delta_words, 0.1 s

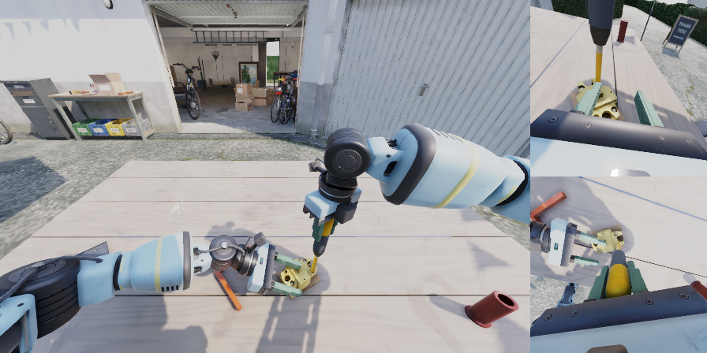R 139 343 275, 0 100 0, 88 0 48, 31. L 83 486 240, 94 32 -14, -15 2 -99, 60. Base. Camera 555, 0 56 83, 100 0 0

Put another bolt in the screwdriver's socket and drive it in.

R left 1 down 1 away 3 tipaway 0 close 30 L left 1 down 7 tipnear 1 tipleft 1 close 1 B500500500
